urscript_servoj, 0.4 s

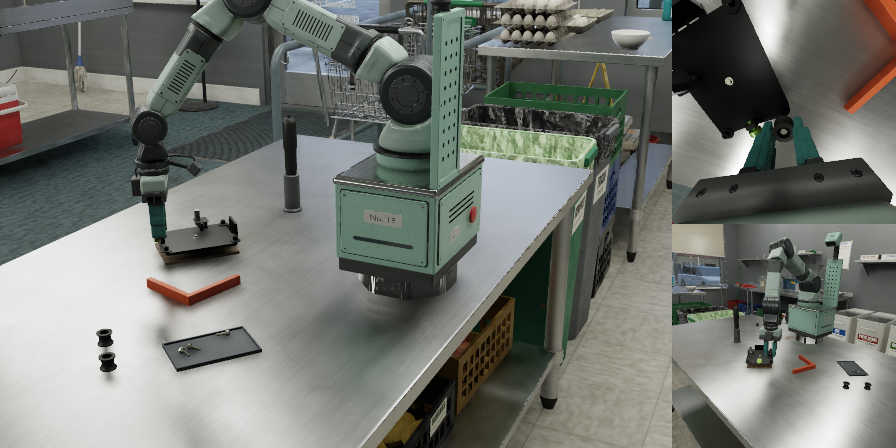R joints -7 58 19 91 -29 36 7, 498 154 81, 0 0 -100, -58 82 0, 27. Camera -629 1469 713, 44 -83 -35, -88 -47 -2
servoj([-0.1279, 1.0037, 0.3369, 1.5937, -0.4979, 0.6300, 0.1136])
rq_move(182)

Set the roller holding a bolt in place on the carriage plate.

servoj([-0.1348, 1.0172, 0.3172, 1.6257, -0.5099, 0.5818, 0.1286])
rq_move(195)
